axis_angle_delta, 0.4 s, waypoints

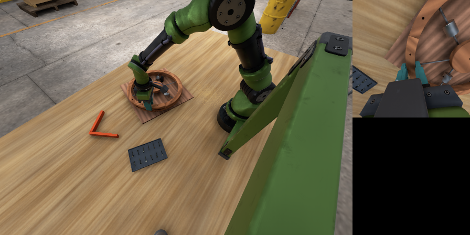R 365 215 49, 1 0 -100, 54 -84 0, 23. Camera 23 444 534, 34 -44 -83, -79 -61 0

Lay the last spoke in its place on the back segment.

position: 0.1 -0.1 -0.9; rotation: -0.83 -0.55 -0.03 0.1; gripper: 0.0
